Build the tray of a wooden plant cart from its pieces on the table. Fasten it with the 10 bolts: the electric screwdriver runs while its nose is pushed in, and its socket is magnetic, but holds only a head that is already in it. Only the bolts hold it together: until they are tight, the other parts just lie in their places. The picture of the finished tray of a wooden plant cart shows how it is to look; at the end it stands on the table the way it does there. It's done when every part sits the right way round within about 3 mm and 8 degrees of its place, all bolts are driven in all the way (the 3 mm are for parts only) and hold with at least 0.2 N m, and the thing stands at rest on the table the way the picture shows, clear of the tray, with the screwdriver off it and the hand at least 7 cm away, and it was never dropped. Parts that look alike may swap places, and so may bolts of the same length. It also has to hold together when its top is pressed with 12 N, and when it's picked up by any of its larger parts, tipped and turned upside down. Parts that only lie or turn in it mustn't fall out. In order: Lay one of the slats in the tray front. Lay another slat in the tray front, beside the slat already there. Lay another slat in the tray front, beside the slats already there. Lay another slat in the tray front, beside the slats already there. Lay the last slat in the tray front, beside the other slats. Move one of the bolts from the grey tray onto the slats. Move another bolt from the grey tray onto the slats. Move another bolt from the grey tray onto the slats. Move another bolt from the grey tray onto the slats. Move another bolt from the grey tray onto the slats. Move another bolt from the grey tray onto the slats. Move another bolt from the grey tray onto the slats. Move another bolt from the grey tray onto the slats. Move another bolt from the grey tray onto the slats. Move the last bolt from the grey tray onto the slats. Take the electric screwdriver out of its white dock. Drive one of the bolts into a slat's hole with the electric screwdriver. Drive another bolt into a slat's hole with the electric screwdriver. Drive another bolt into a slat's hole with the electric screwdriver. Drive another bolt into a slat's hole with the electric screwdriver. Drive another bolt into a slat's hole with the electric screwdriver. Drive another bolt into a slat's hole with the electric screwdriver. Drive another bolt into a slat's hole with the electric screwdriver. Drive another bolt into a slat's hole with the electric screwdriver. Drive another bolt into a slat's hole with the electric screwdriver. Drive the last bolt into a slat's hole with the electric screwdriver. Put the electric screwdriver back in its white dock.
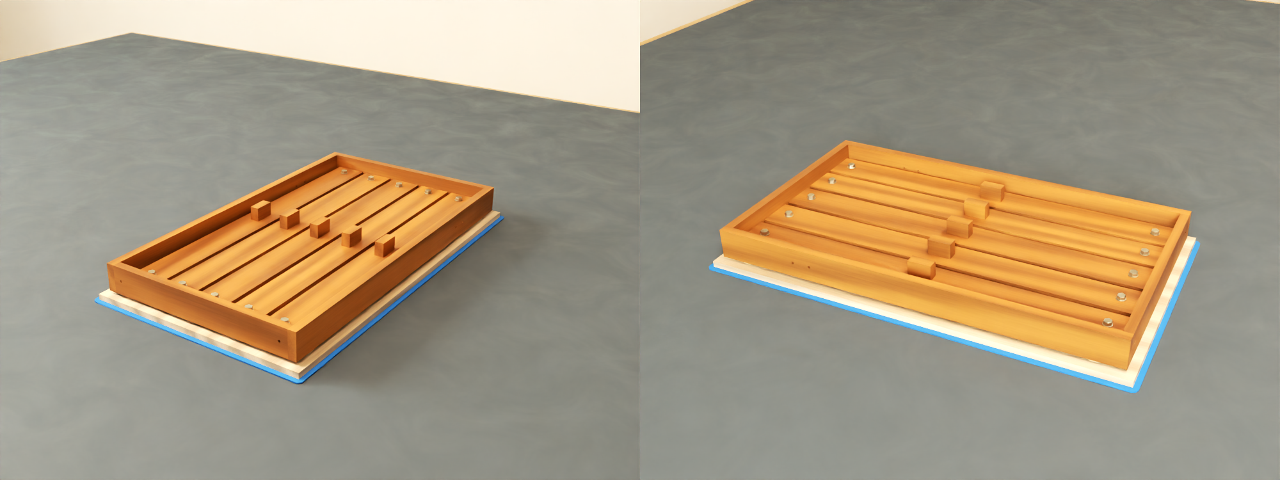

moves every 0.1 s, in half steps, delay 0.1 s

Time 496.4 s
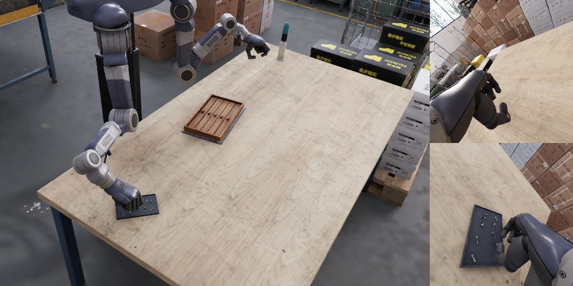C538 R442773495504600499599496488003t517534606i519561608m506544574r491540565l479539559e427731568 L566724699524597504404525485013t518473606i517433607m507457574r490460566l479461559e478737679

R498524501
R498518501500498500500
R499514503
R500508500
R499506503
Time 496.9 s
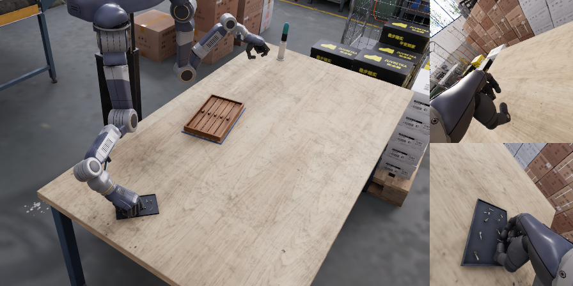C538 R442779494504600500599496490003t517534606i519561608m506544574r491540565l479539559e427731567 L566724699524597504404525485013t518473606i517433607m507457574r490460566l479461559e479737679

Ri499500500
hold
R498504501
Rt501499501
hold
Rt501499502
Ri499501501
hold
Rt500504501i500496501
R499504503
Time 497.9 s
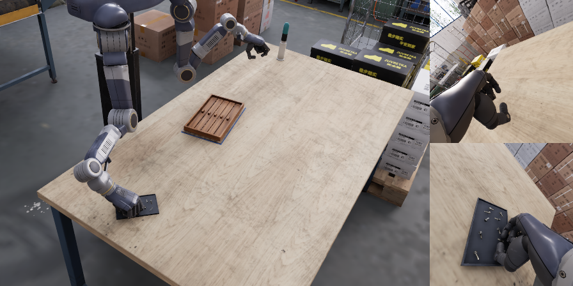C538 R442779494504600499599496490003t518534606i518560607m506544574r491540565l479539559e427731567 L566724699524597504404525485013t518473606i517433607m507457574r490460566l479461559e478737679

Ri501495500
Rt500502500i501495500
Ri501495500
Ri500496500
Rt500502501
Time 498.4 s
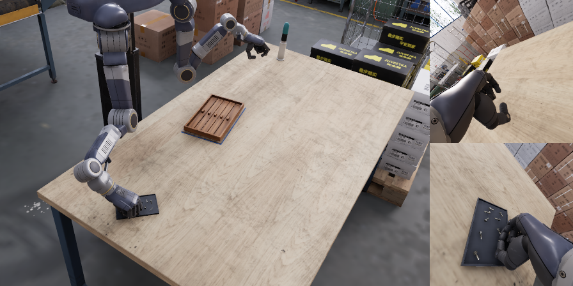C538 R442779494504600499599496490000t518539606i519553607m506544574r491540565l479539559e427731567 L566724699524597504404525485013t518473606i517433607m507457574r490460566l479461559e479737679

Rt500499500i500499500
Rt500502499i500498499m500500498r499501499l500500498
Rt500502498m500500497r500500497
Rt500503499i500497499m500500497l500500497
Rm500500497r500500497
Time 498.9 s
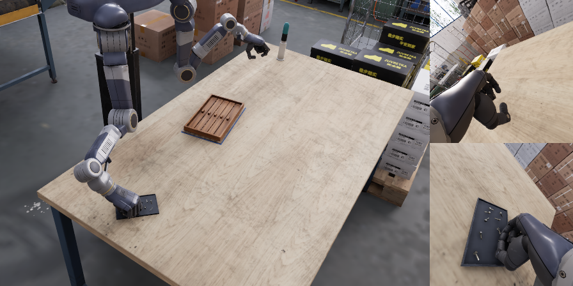C538 R442780494504600499599496490000t518539605i519552607m506544572r490540564l479539558e427731567 L566724699524597504404525485013t518473606i517433607m507457574r490460566l479461559e479737679

R499500503m500500497r500500497l500500498
R499498503m500500497l500501498
R499494503m500500497r500501498
R498490501i501497498l500501498
R498486501t501504499i501496498
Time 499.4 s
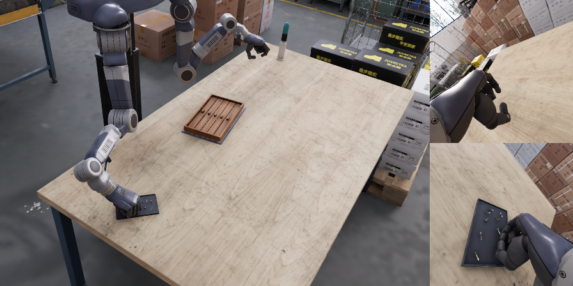C538 R442779494504600500599496490000t517539606i519552608m507544567r490541560l478540555e427731567 L566724698524597504404525485013t518473606i517433607m507457574r490460566l479461559e479737679

R498486501r499501499
R500488500t501504498m500500499
R500488500i501495497m500501498r500501498l500501499
R498490501t501505497i501494496r500501498l500501498
Rm500501498r500501498
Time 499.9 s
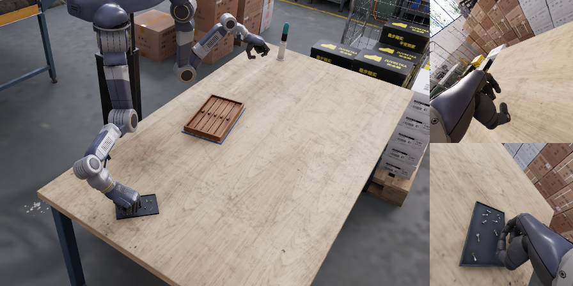C538 R442776494504600499599496490000t518539606i520552608m507544565r490542558l478541553e427731567 L566724698524597504404525485013t518473606i517433607m507457574r490460566l479461559e479737679

Rm500500498r500501498
hold
Rm500500499
hold
hold
hold
hold
Rl500500499
hold
hold
hold
hold
hold
hold
hold
hold
hold
hold
hold
hold
hold
hold
hold
hold
hold
hold
hold
hold
hold
hold
hold
hold
hold
hold
hold
hold
hold
hold
hold
hold
hold
hold
hold
hold
hold
Rt501505498
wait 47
L500498500
L505494497497502499500
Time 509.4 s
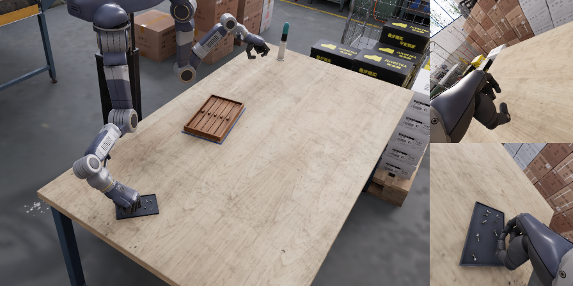C538 R442775494504600499599496490000t518539606i520551608m507545563r490543556l478541551e427731567 L566724699524597504404525485013t518473606i517433607m507457574r490460566l479461559e478737679

L513488487495504496500
L522482479494508494500
L528472470495512492500e530498507
L535462461494514490500
L540456458493514488500e547494515
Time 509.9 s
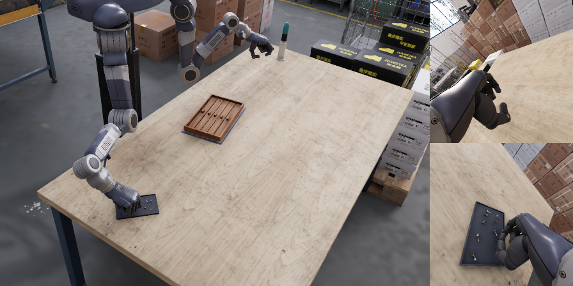C538 R442775494504600499599496490000t518539606i520551608m507545563r490543556l478541551e427731567 L571719693528596499405528490013t518473606i517433607m507457574r490460566l479461559e484736680

L541448453493518488500e552490522
L539442454496520486500e558486527
L539438454500522488500e562480534
L535438454504522491500e564474542
L530444457508522490500e561470551
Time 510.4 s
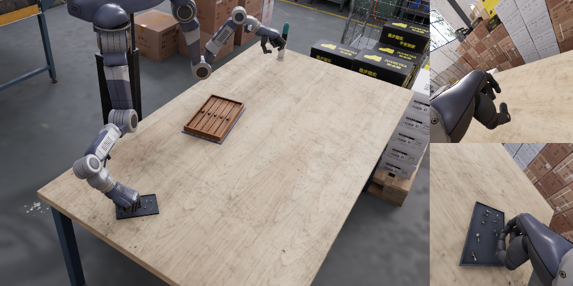C538 R442775494504600500599496490000t518539606i520551608m507545563r490543556l478541551e427731567 L582705680537592490408538505013t518473606i517433607m507457574r490460566l479461559e499733686

L524452463513522494500e556466559
L519462474518520498500e552458567
L514476484520518502500e544452574
L508492495523514507500e535450577
L504506507526510512500e526444578
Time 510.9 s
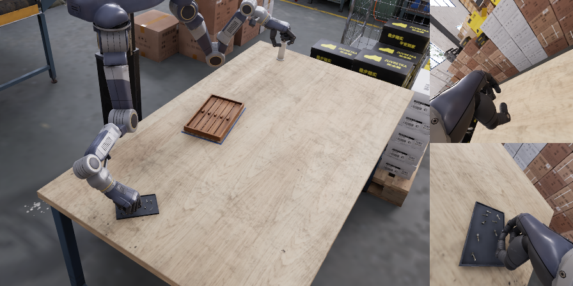C538 R442776494504600500599496490000t518539606i520551608m507545563r490543556l478541551e427731567 L589694671538592495412538528013t518473606i517433607m507457574r490460566l479461559e514722703

L503518519528508515500e516442578
L499528532530504517500e508442576
L495532544528498518500e502442570
L492536550526496519500e496444564
L489536554524494520500e490446556
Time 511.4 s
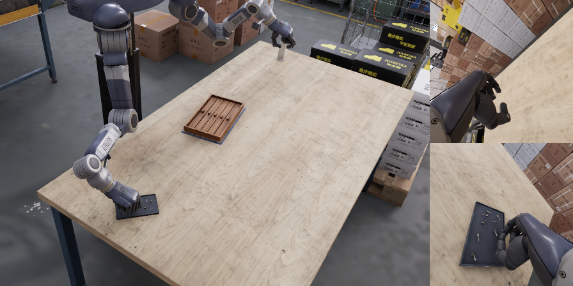C538 R442775494504600499599496490000t518539606i520551608m507545563r490543556l478541551e427731567 L589699678525595519410515540013t518473606i517433607m507457574r490460566l479461559e518706724

L488532555521492518500e489452547
L485528552517492515500e489460538
L486522545515494512500e490468530
L488516534511494510500e494474520
Ri501493495 L492510521507496507500
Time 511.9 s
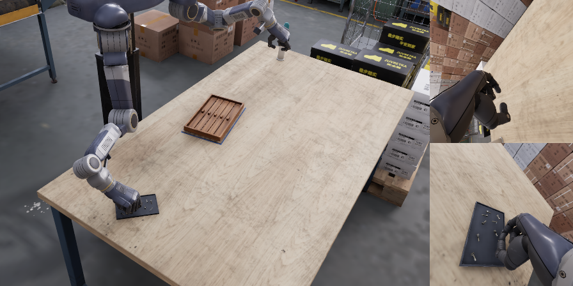C538 R442775494504600499599496490000t518539606i520551608m507545563r490543556l478541551e427731567 L586708693508592539407494535013t518473606i517433607m507457574r490460566l479461559e515695737

hold
hold
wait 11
Rt500504498
hold
hold
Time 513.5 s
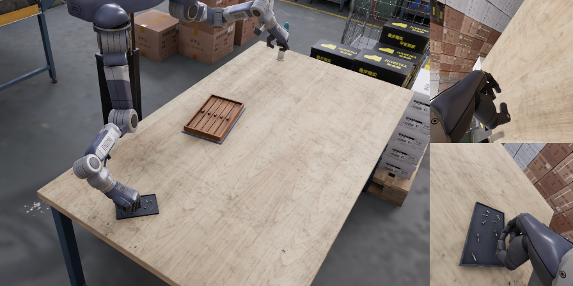C538 R442775494504600499599496490000t518539606i519551608m507545563r490543556l478541551e427731567 L585709696504591541406489533013t518473606i517433607m507457574r490460566l479461559e514693738

hold
R498490501t500504499i501494496
R500478500t500503499i501495496
R503468501l501500501
R505466504m500500501
R514472510500502500500r500500501
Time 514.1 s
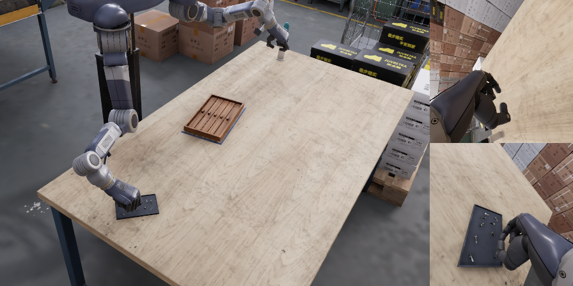C538 R442771494504600499599496490000t518539606i519551608m507545563r490543556l478541551e427731566 L585709696504591541406489533013t518473606i517433607m507457574r490460566l479461559e515693738

R522482517i501495497m500500502r500499501l500500501
R533490526500502500500r500499501
R545492533i501496497l500500501
R556492543499502498500r500500501
R563492550499504498500t500502499
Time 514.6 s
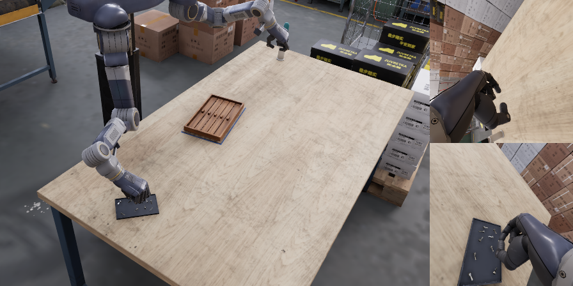C538 R450767500503600499599497489000t518539606i519551608m507545565r490542557l478541552e428733572 L585709696504591541406489533013t518473606i517433607m507457574r490460566l479461559e515693738

R569490560499506498500m500499501l501499501
R572490568
R571492571498504501500
R569492572498504501500
R567492576499504498500
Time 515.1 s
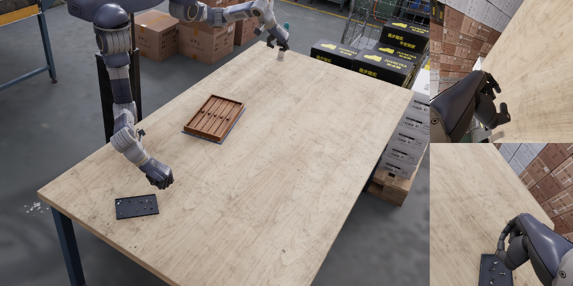C538 R469764516503600498599497485000t518539606i519551608m507544566r490542558l479540553e424736588 L585709696504591541406489533013t518473606i517433607m507457574r490460566l479461559e515693738

R564494578499504498500
R560494580499504498500
R557496582499504498500
R556496585499504498500
R555496586500504500500
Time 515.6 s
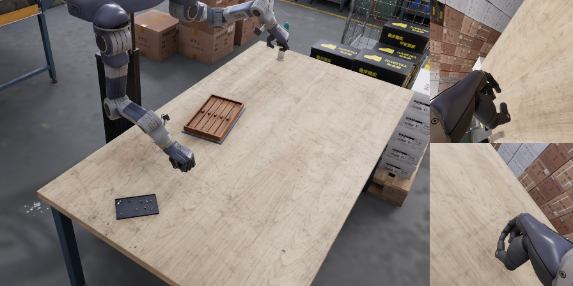C538 R487763538503600496598496481000t518539606i519551608m507544566r490542558l479540553e414737598 L585709696504591541406489533013t518473606i517433607m507457574r490460566l479461559e515693738

R553496587500504500500
R551498588499504498500
R548500590499504498500
R546498592499504498500 L496498500
R544498593499504498500
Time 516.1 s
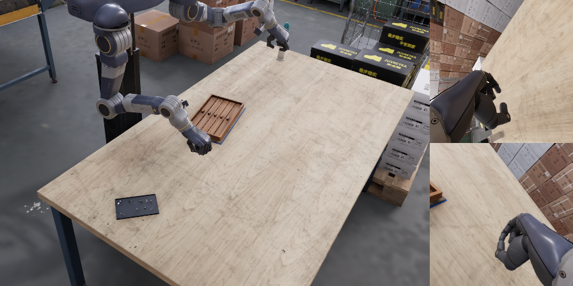C538 R502762562503600495597496477000t518539606i519551608m507544566r490542558l479540553e408736599 L585709696504591541406489533013t518473606i517433607m507457574r490460566l479461559e515693738

R543498594500504500500
R538500594500504500500
R535500596500504500500
R530502597500504500500
R529502595500504500500
